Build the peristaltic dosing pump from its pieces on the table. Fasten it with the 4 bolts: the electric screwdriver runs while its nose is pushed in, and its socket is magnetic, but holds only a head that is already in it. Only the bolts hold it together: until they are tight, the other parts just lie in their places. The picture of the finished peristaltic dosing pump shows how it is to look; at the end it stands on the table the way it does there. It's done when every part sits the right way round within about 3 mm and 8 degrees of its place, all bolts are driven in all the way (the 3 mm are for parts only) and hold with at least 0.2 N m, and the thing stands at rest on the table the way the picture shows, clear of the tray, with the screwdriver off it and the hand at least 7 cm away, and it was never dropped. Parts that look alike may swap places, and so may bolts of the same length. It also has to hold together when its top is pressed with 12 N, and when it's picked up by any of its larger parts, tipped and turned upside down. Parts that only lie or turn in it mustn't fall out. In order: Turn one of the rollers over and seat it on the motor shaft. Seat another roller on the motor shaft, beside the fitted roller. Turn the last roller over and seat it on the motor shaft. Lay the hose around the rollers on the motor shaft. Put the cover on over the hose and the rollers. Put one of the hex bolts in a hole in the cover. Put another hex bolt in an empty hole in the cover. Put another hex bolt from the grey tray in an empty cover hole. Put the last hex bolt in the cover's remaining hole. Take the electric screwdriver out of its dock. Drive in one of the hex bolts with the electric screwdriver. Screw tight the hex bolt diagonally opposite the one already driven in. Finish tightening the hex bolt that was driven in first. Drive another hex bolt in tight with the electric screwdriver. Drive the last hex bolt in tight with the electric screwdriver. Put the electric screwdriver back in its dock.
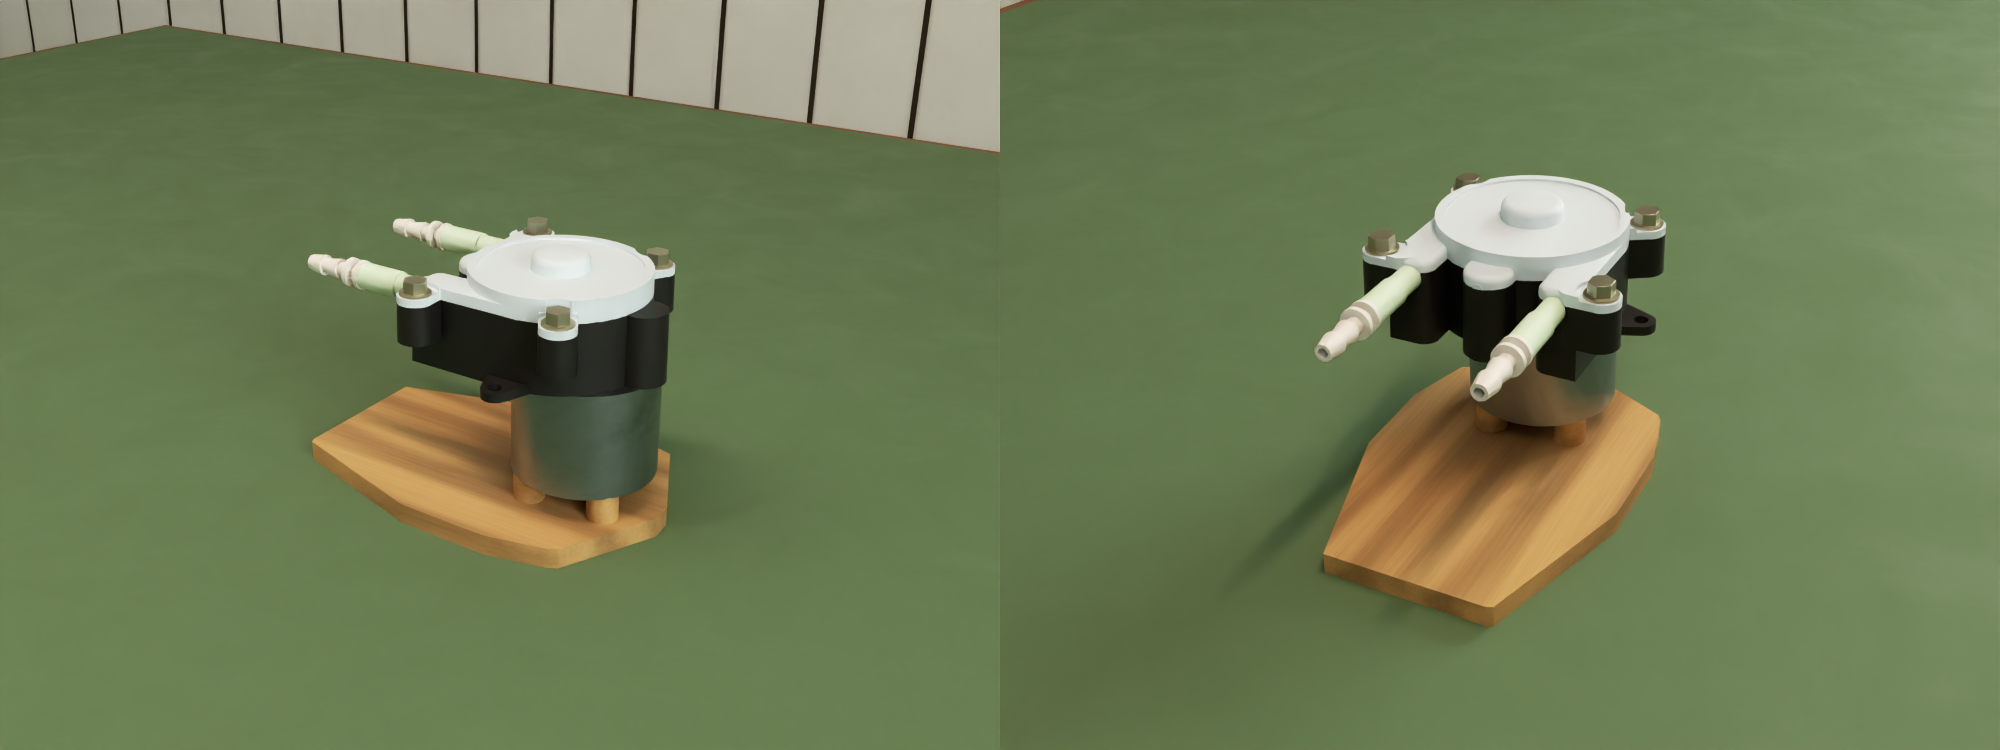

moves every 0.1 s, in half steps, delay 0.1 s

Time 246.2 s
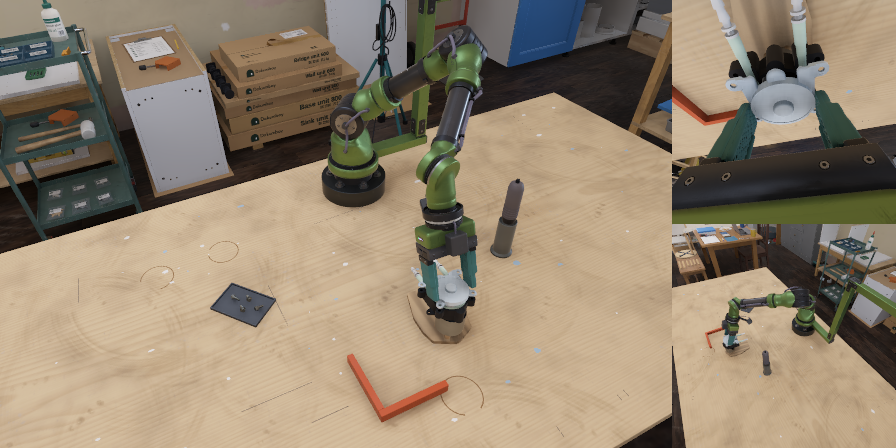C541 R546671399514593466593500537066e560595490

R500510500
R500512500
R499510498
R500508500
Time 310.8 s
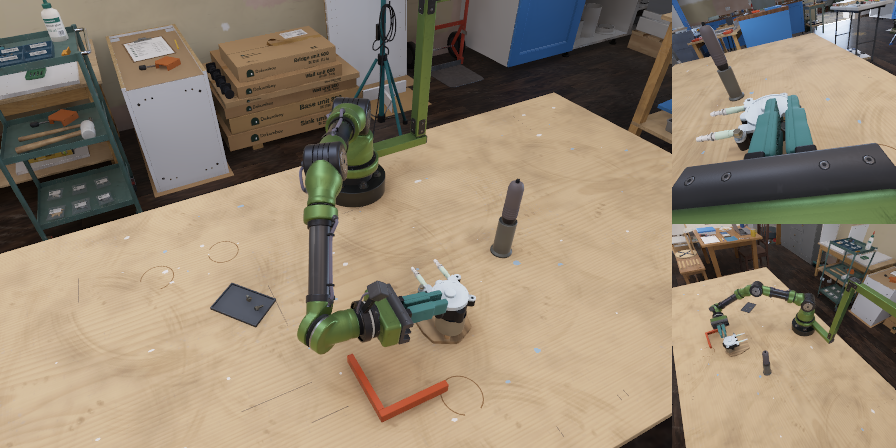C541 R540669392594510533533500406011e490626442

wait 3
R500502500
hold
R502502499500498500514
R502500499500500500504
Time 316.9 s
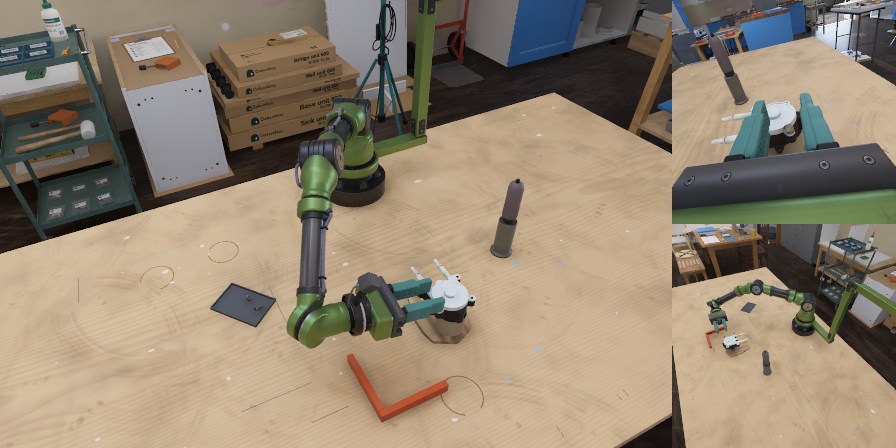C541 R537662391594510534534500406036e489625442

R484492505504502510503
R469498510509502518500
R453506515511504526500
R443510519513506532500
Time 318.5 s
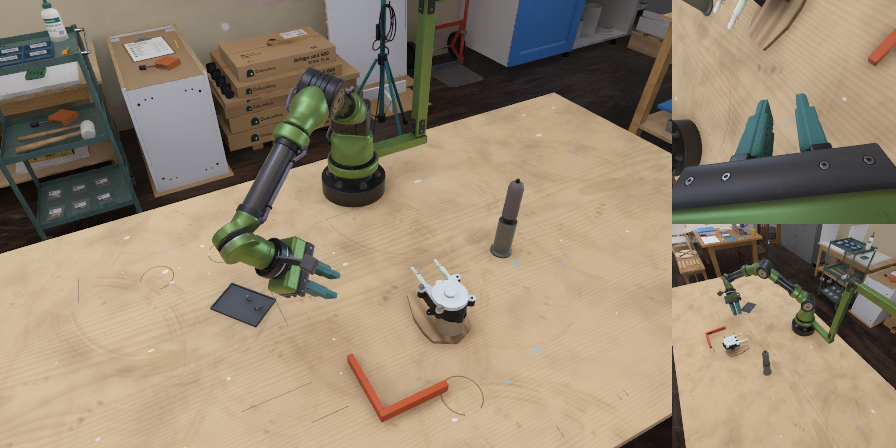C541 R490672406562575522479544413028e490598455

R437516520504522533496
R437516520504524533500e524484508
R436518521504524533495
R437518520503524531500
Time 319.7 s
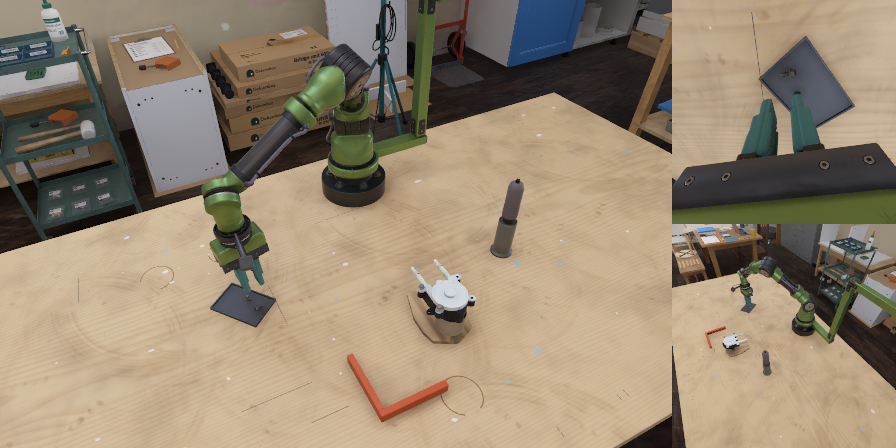C541 R449684420506600502415506447020e501590459

R483522506496508509503
R492512503
hold
R500500500501500502500
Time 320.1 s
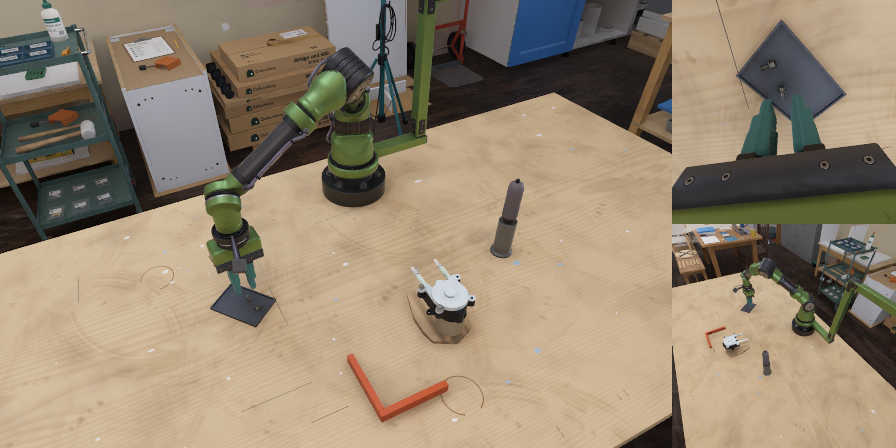C541 R445687421501600500412500452023e502592458

R501500502501500502496
hold
hold
hold
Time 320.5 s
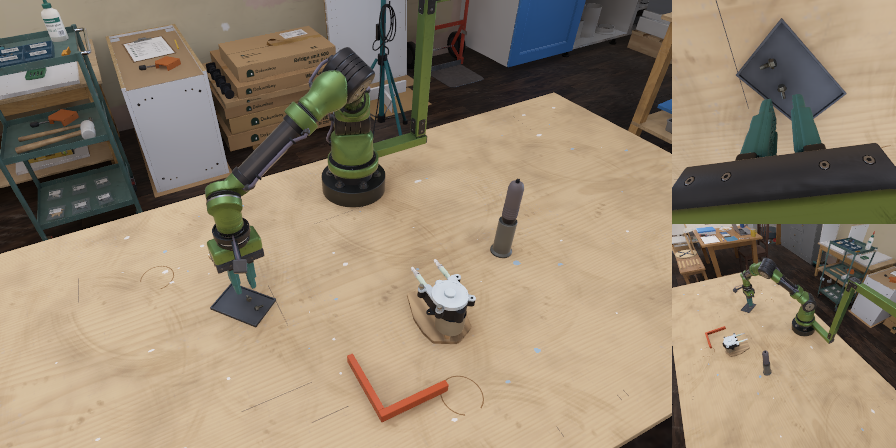C541 R445687421500600500412500452019e502592458

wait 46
R503506493500500500503
R508514483500502500500
R511522479500504500497
R510526482
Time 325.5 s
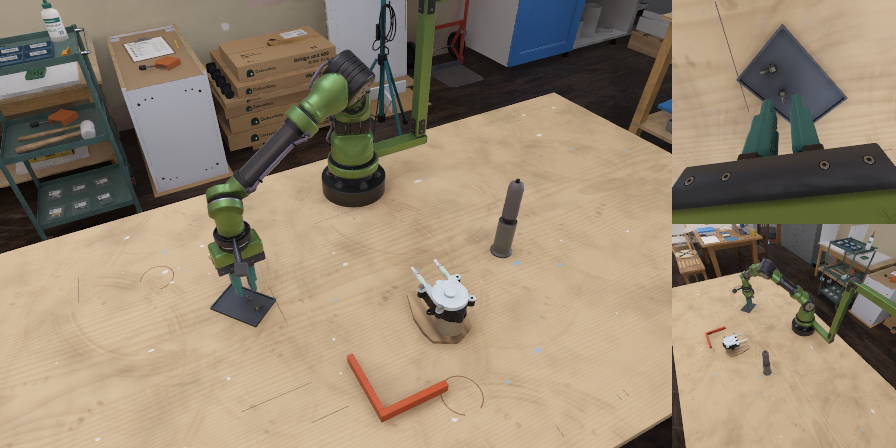C541 R446689419500600500412500453019e502593457

R507526489
R502520496
R500512500
R500508500
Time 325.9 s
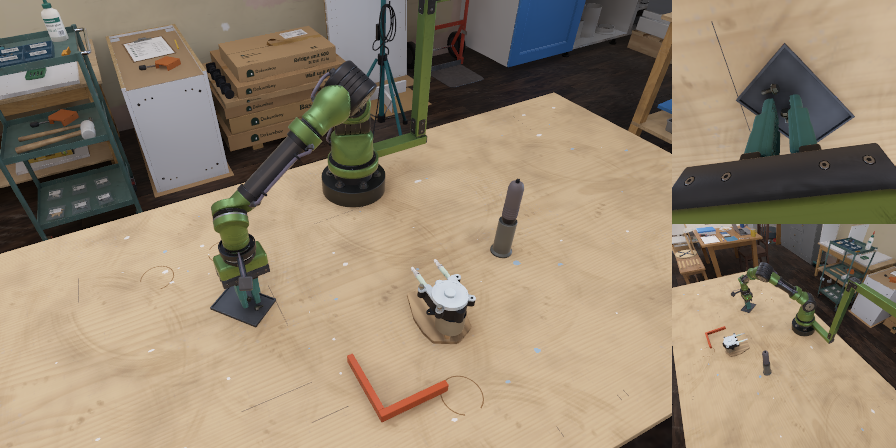C541 R447694417500600500411500454016e503596454

hold
hold
R500500500500500500484
hold
hold
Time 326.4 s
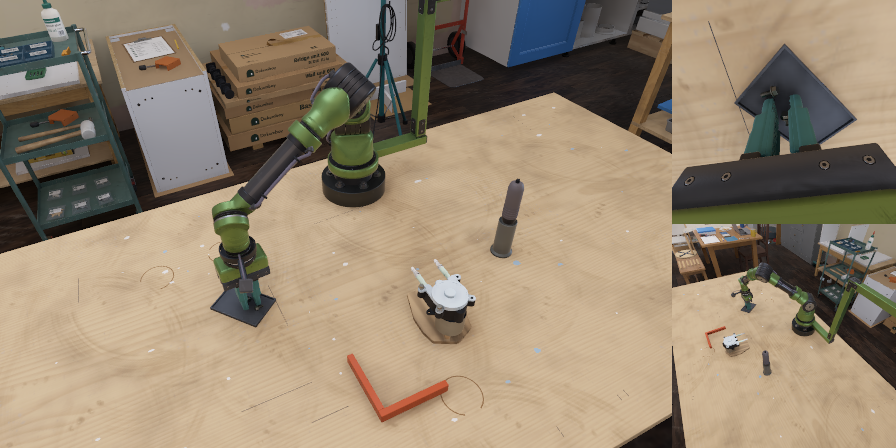C541 R447695417500600500411500454016e502597454

hold
hold
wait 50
R502496499
R504480500501498497500
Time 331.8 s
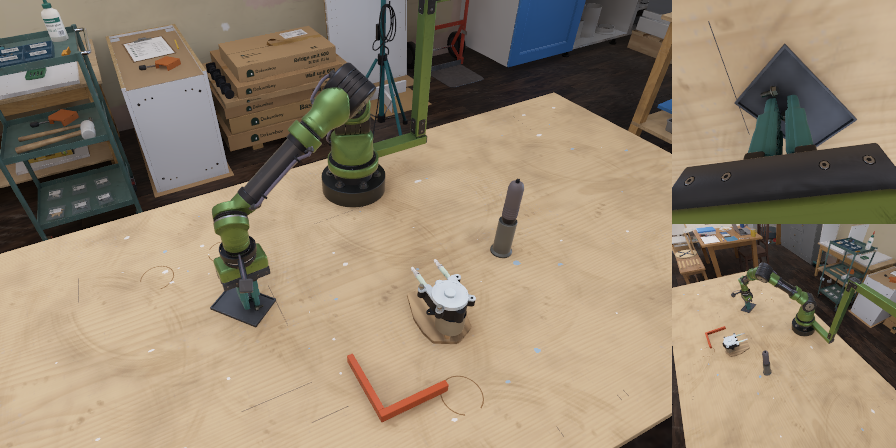C541 R447695417500600500411500454011e502597454

R512464497501496494500
R532448494503488489500
R551438492505480485500
R551444492505480485500
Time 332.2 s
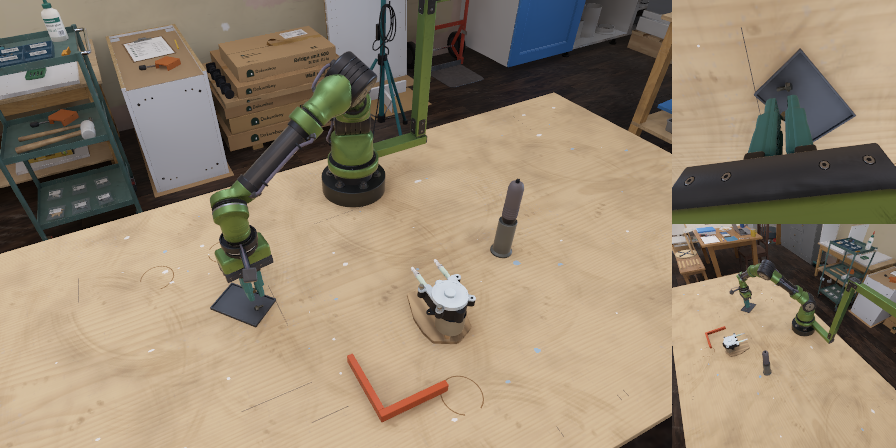C541 R452686416506600501415506448011e503593457

R545458493503484486500
R538468493501486487500
R536470494501486487500
R548464494502482485500
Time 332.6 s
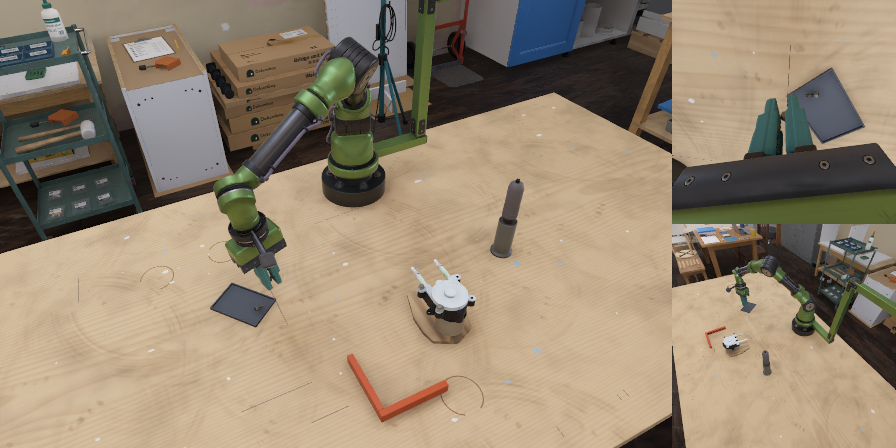C541 R462677414515599505423515438011e504588461

R564458489503478479500
R574456487501474476500
R579458486500472474500
R579466486500472474500
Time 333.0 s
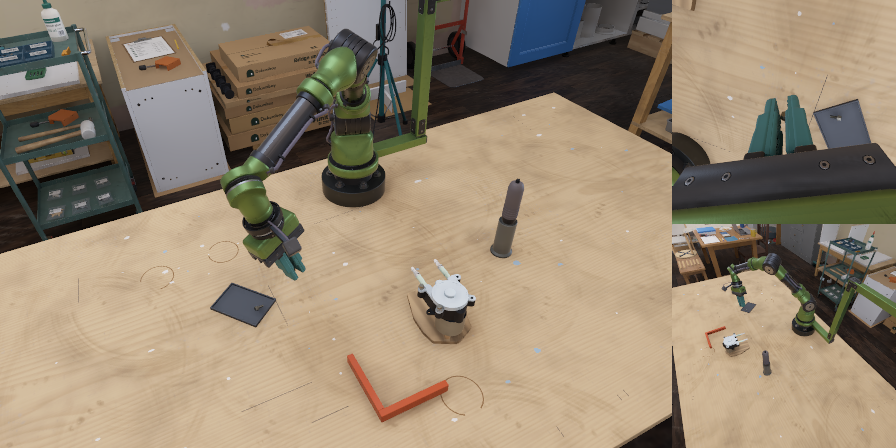C541 R476668412529595510439526426011e504585464

R578474489499472472500
R576478490496474472500
R574484489495476473500
R564490489495480477500
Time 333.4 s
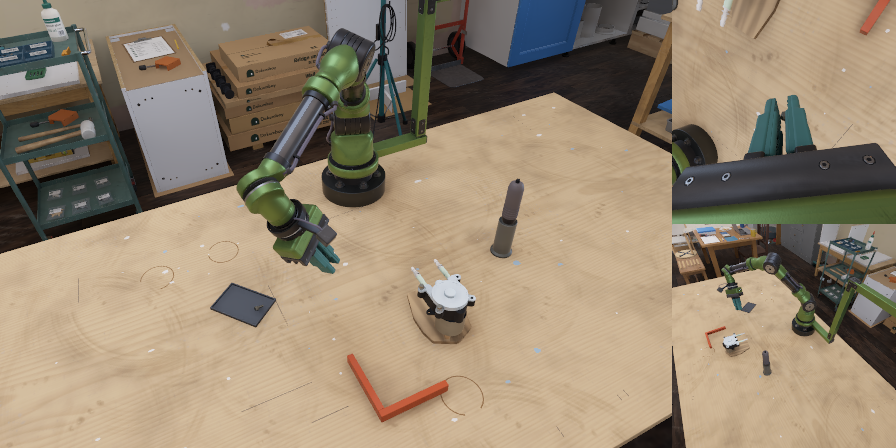C541 R493662410545588516462535415011e503585464

R550494490496484482500
R541498493498488485500
R539500494496488486500
R551500492493486481500
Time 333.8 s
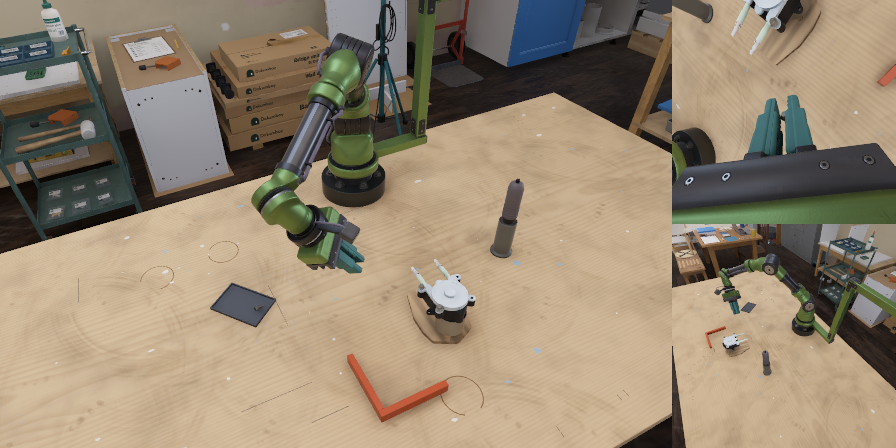C541 R504661408554582520477537410011e503586463

R565500488492482476500
R573500488492480472500
R575502488491480470500
R577502487488480470500
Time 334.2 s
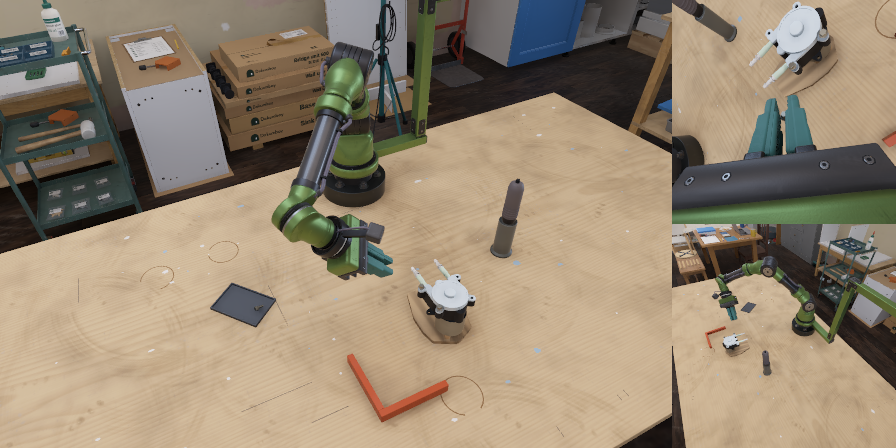C541 R519661405566572524497534406011e503589461

R579504486485480469500
R581502487485482469500
R582502489485484469500
R581504490485484469500
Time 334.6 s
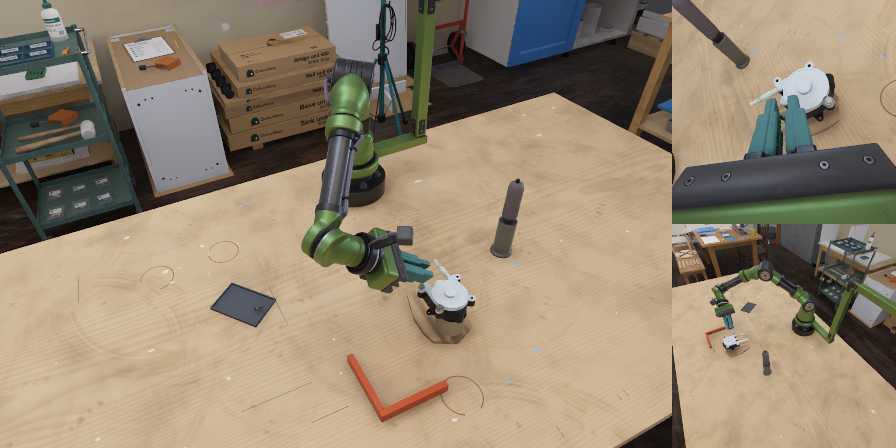C541 R536661403577558528518522404011e504594456

R577506487485486469500
R573510488485488472500
R565512490486490473500
R545514496491494482500
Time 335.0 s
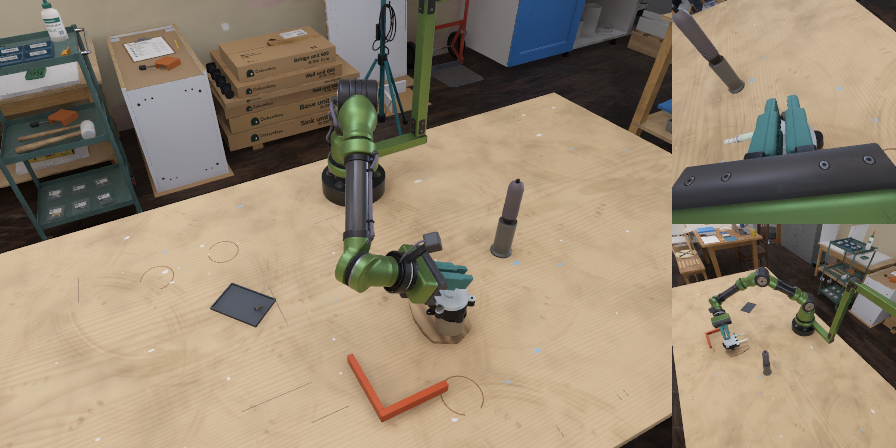C541 R553663400585543531531506405011e506600451

R524516497494498490500
hold
R502504499
hold
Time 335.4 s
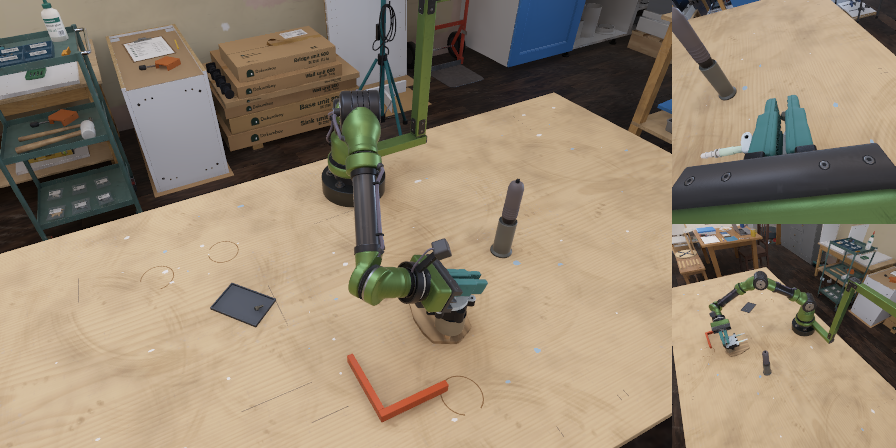C541 R558665399587538531533500406011e507605449

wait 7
R500500500500498500500
hold
hold
hold
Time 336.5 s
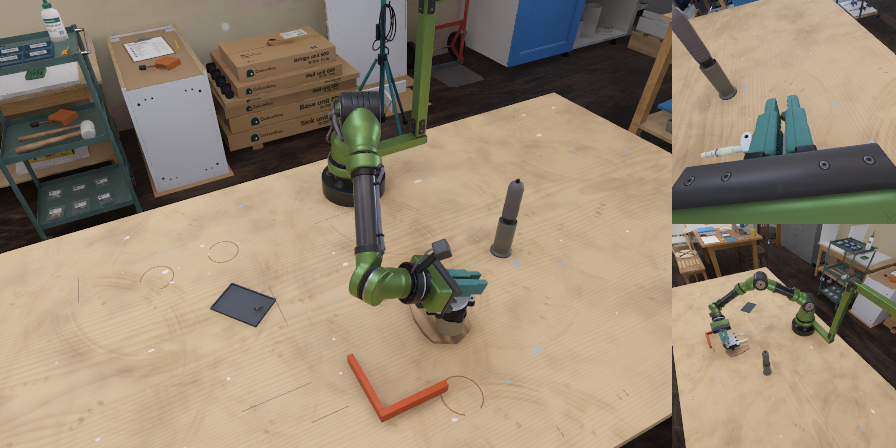C541 R558665399587538531534500406011e507605449

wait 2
R498504501
R497508499
R496510498
R498510497
R499508498
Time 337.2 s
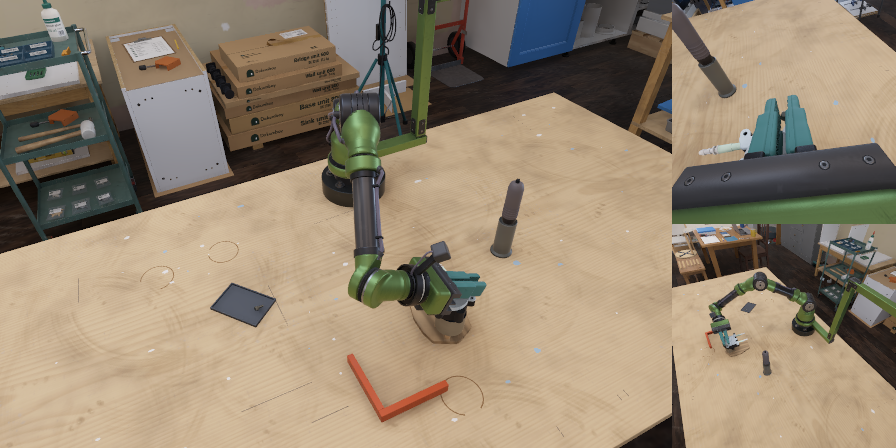C541 R558667399587538532534500406011e507606448

R499506498
R499506498
R500506500
R498504501
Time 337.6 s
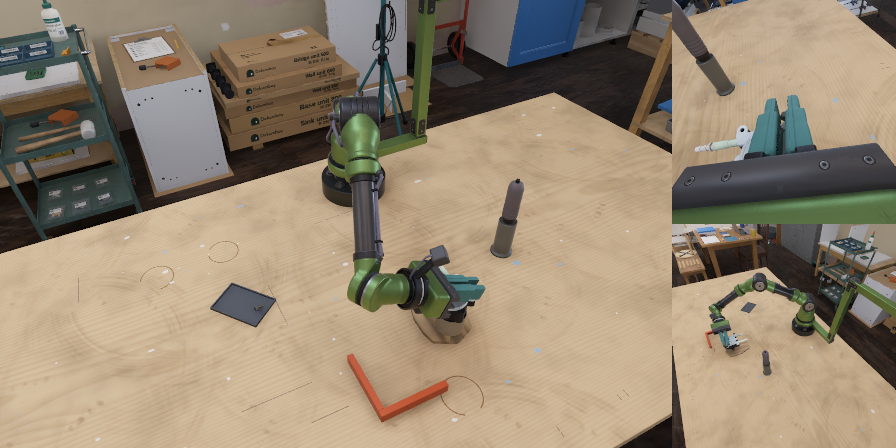C541 R557668399587538532534500406011e506607448

R498504501
R500504500
R500504500
hold
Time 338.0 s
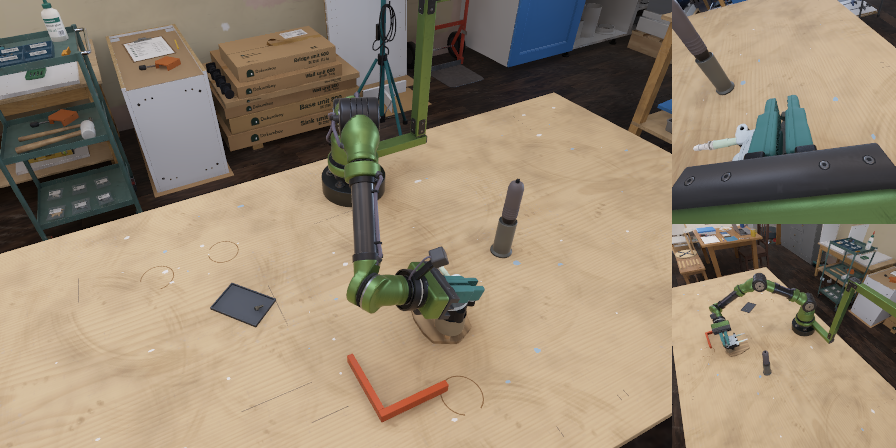C541 R557669399587537531534500406011e506607447

hold
hold
hold
hold
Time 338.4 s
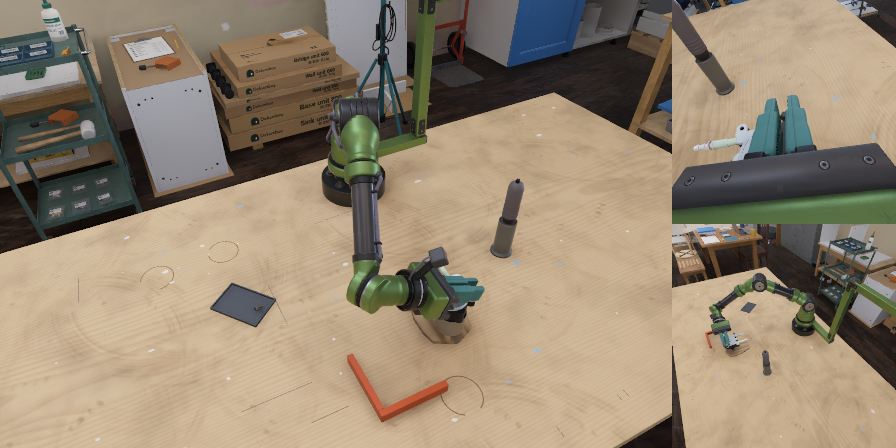C541 R557669399587537532534500406011e506607447

R502504499
R503502498
R504502500
hold
R501502502
R499502503
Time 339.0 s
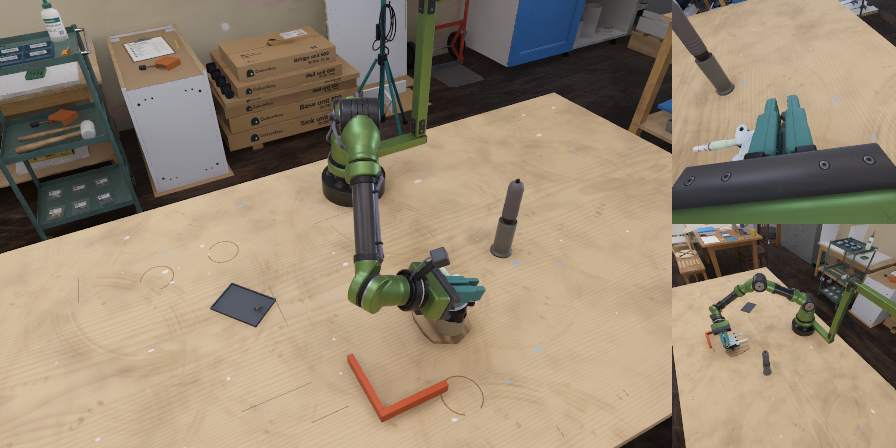C541 R558669399587537532534500406011e506607447

hold
R498500501
R497500499
hold
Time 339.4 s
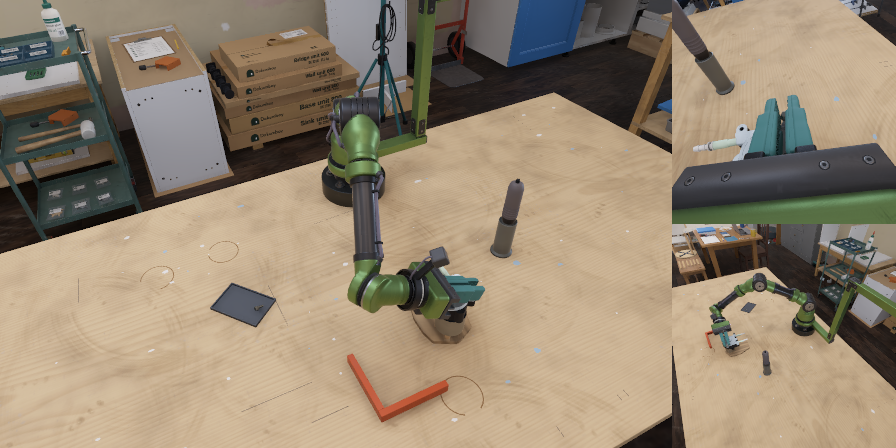C541 R557669399587538531534500406011e506607448

R498500497
hold
R499500498
hold
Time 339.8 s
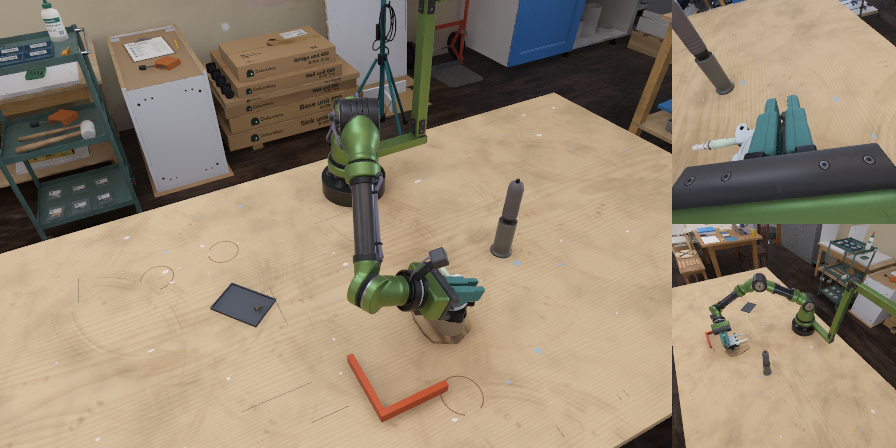C541 R557669399587537532534500406011e506608447

R500500500
hold
R501502502
hold
